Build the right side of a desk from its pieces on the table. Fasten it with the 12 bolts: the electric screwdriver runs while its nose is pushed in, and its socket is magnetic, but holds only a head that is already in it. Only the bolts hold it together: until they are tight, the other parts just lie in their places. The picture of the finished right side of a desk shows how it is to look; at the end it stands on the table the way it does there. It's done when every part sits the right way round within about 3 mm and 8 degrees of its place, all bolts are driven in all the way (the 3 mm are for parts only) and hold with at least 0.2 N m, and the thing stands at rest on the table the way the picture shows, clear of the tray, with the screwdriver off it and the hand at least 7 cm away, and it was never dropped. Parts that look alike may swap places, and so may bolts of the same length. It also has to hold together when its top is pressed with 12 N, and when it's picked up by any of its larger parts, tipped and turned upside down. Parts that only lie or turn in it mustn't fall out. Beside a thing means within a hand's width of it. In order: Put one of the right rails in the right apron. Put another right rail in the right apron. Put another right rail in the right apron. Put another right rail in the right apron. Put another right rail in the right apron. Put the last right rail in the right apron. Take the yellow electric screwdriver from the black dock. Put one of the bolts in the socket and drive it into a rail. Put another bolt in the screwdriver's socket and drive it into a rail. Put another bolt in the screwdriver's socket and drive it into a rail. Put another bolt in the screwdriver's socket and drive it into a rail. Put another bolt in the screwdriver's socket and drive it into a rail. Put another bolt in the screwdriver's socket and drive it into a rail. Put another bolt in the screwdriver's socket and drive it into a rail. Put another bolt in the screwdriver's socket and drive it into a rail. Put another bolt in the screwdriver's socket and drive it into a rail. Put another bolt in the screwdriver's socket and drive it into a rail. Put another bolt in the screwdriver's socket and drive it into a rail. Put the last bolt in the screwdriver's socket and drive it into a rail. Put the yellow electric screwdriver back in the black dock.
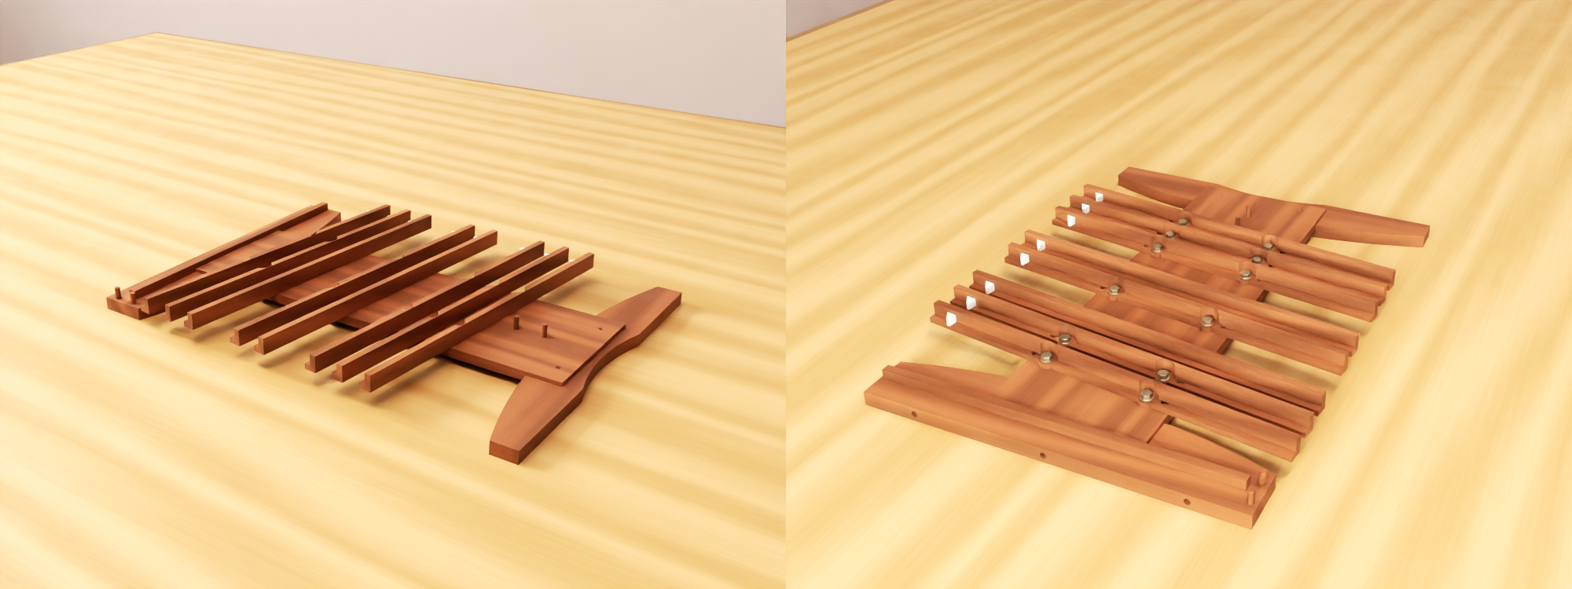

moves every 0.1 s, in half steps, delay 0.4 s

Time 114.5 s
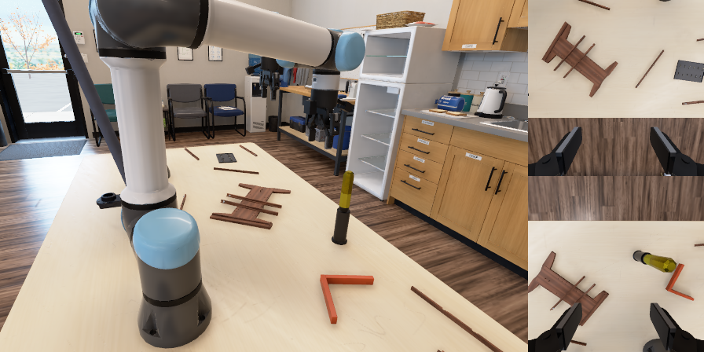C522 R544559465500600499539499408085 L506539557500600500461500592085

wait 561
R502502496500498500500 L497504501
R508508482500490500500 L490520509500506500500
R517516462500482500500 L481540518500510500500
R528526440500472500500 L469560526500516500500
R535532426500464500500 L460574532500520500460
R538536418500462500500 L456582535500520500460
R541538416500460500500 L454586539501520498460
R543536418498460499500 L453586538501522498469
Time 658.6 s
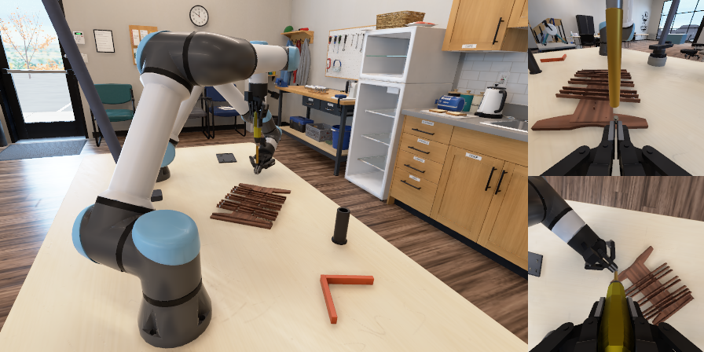C522 R496563552501600500552499414029 L496616554473538412404500529002

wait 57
R500504500500520500500
R499510497500546500500
R498514495500564500500
R496514494500574500500
R497514497500568500500
R498512499500556500500
R500508500500540500500 L500498500
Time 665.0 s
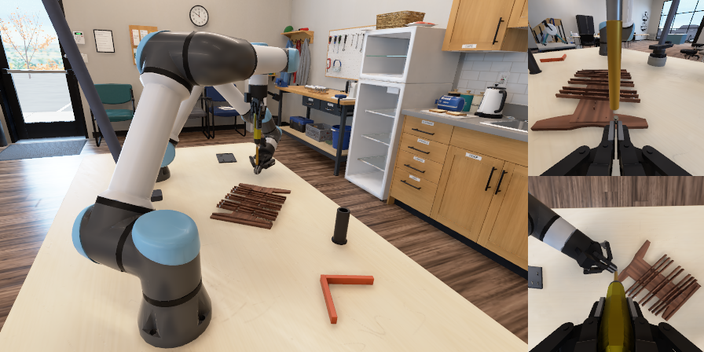C522 R496565552501600500531499405029 L496616554473538412404500529002

R499504502500524500500
R499502502500512500500
R500500500
hold
hold
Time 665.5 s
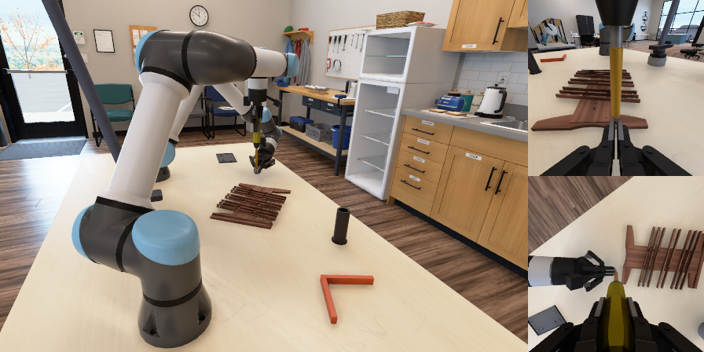C522 R495569551501600499479500402029 L496616554473538412404500529002

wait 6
R500500500
R500502500
hold
R500500500
R500500500
hold
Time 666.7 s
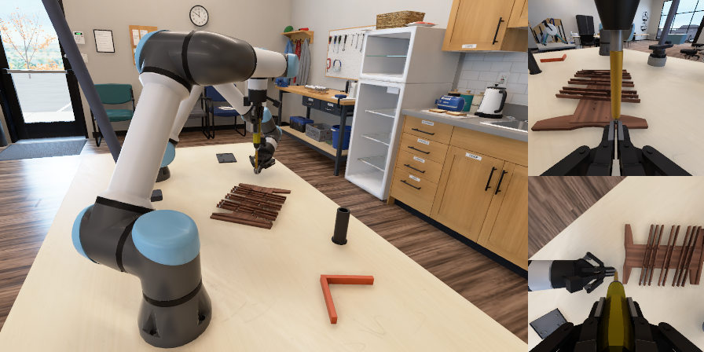C522 R495569551501600499476500403029 L496616554473538412404500529002

R500500500
R500502500
hold
hold
R500500500
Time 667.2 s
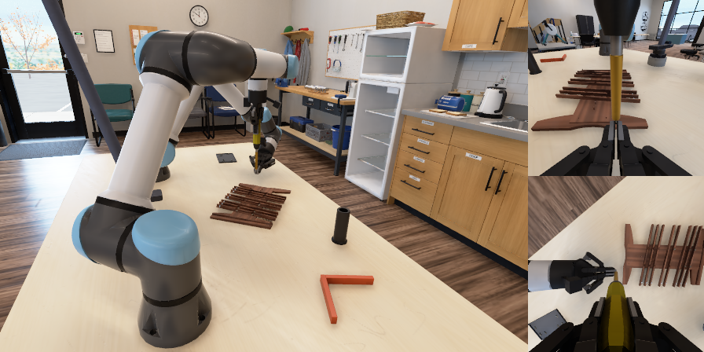C522 R495570551501600499476500403029 L496616554473538412404500529002

hold
R500502500
hold
hold
hold
hold
R500502500
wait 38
L500500500498500499508
hold
hold
hold
hold
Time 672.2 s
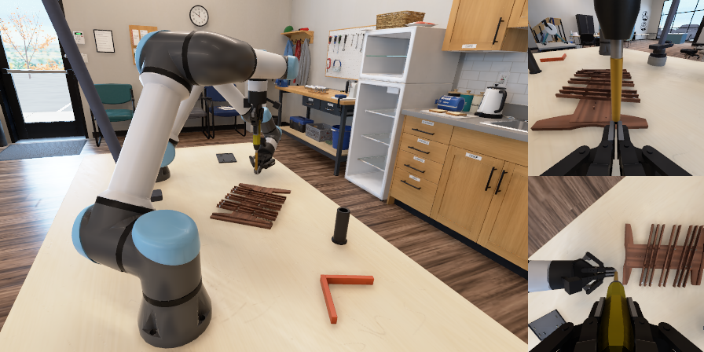C522 R495570551501600499476499403029 L496616554473538412404500529002

hold
R499494497 L502498505
R499490488 L505490519
R497488472 L505482533503500503500
R492494448 L501480546509498510500
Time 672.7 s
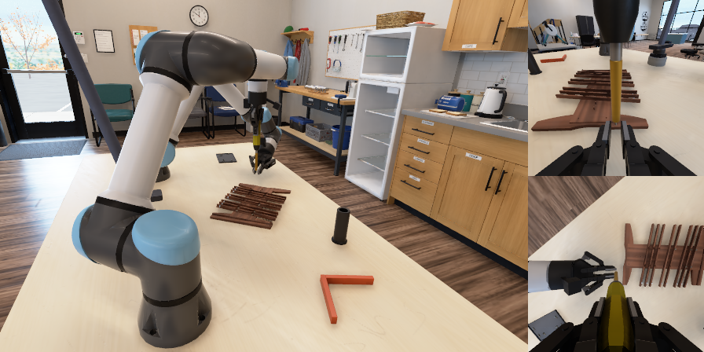C522 R495571551501600499476499403029 L496616554473538411404501529014

R488498429 L489484554518494523500
R487502416 L472492564535486539500
R485502410 L455498572547478551495
R481502409 L445500576555470559500
R481500409 L439500580561466560500
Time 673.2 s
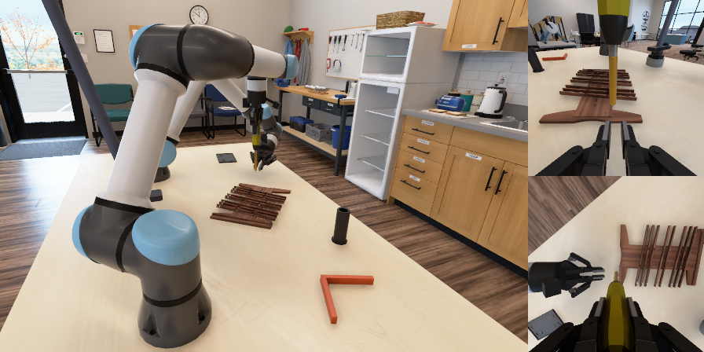C522 R494570545501600500476500403029 L497613561473540412404496528014

R482500411 L440502581563462556500
R483500414 L443504580563458552500
R484500421 L441504585566454549500
R487504435 L441500585566450544500
R491516455 L441500583566448540500
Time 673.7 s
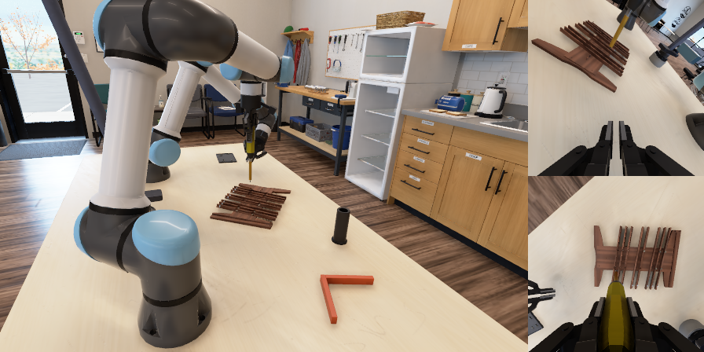C522 R490571521501600500476500403029 L485612581468560427416447493008

R496522474 L443502580566446533500
R498522490 L443502580566442529500
R498514499 L446502579564444524500
L451502572558448517500
L455504563552452512500
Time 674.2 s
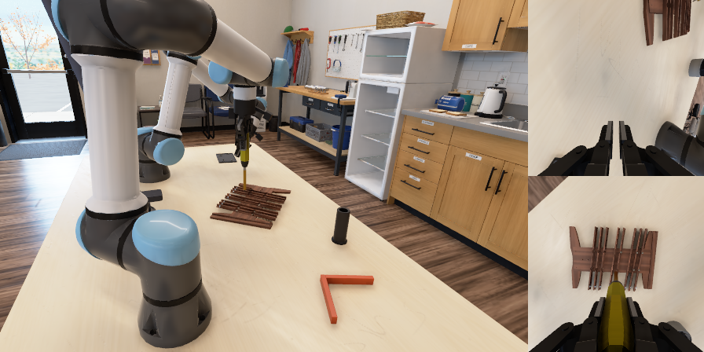C522 R486573502501600500476500403029 L469612604464581453462441429008

L459512548541462507500
L467522529529476504500
L475534511
L482538501505498502500
L486532496
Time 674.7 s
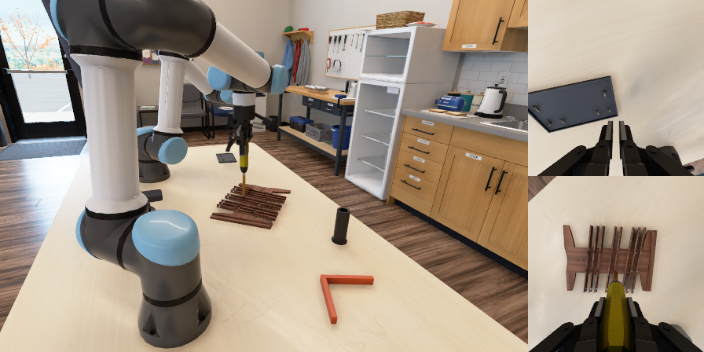C522 R486577501501600499476500403029 L455613624464592482517487402008

L491520496
L496508498
L500502500
hold
hold
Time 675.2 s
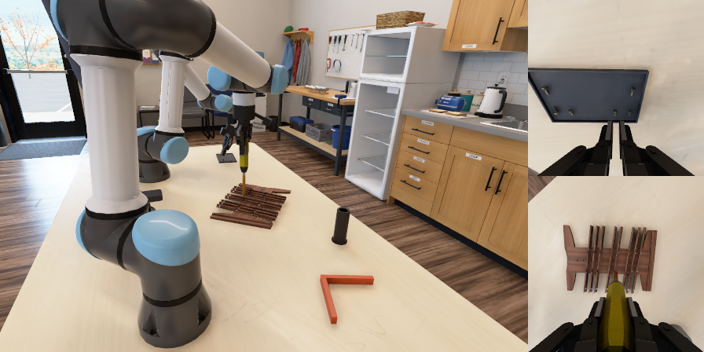C522 R486577501501600499476500403029 L448621627464593489528500404008

hold
hold
hold
hold
hold
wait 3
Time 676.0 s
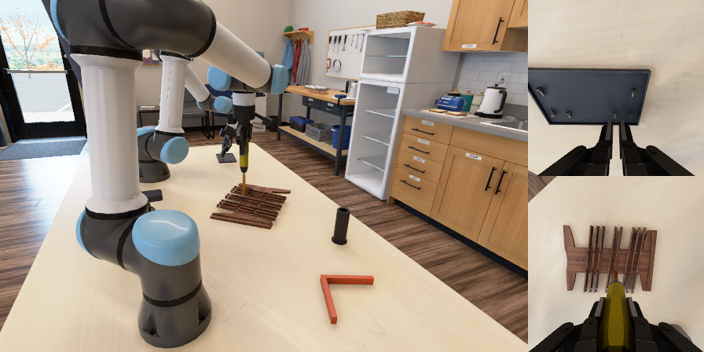C522 R486577501501600499476499403029 L448622627464593490528500404008

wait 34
R500502500
R500508500
R500510500
R501510503
R501508503
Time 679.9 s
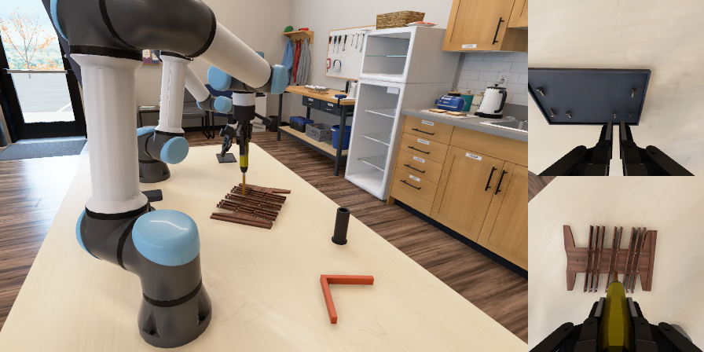C522 R486577501501600499476500403029 L448622627464593490528500404008

R500508500
R500506500
R500504500
R500504500
R499506502
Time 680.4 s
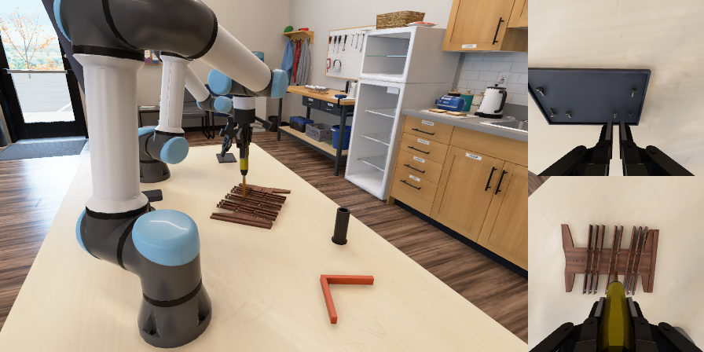C522 R486580501501600499476499403029 L448622627464593490528500404008

R499506502
R500506500
R500506500
R500504500
R500504500
